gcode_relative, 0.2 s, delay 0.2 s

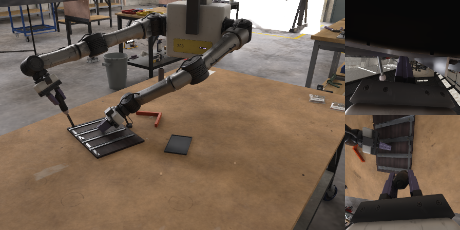R 656 -415 173, -14 53 -84, 89 -30 -34, 27. L 583 -263 32, 57 -58 -59, 72 70 1, 0. Base. Camera 1660 472 705, -85 -31 -43, -35 94 2

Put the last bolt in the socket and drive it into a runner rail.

T1 G91 G1 X-7.6 Y2.6 Z14.9 A-0.7 B-2.5 C0.0 S0.0
